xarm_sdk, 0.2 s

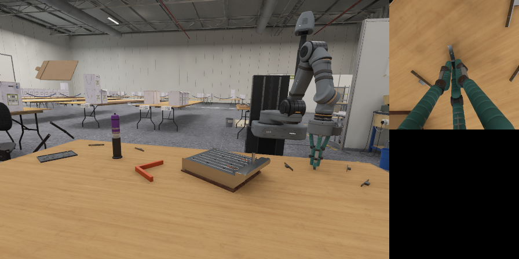R 411 135 790, -1 -1 -100, -17 99 -1, 10. Base. Camera 1293 -252 1086, -96 -19 -19, -19 98 2
arm.set_servo_cartesian([411.2, 134.9, 790.5, -179.6, -0.7, -170.3])
arm.set_gripper_position(66)
base.move(0.0, 0.0, 0.0)

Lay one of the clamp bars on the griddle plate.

arm.set_servo_cartesian([411.0, 134.5, 811.7, -179.5, -0.7, -170.2])
arm.set_gripper_position(3)
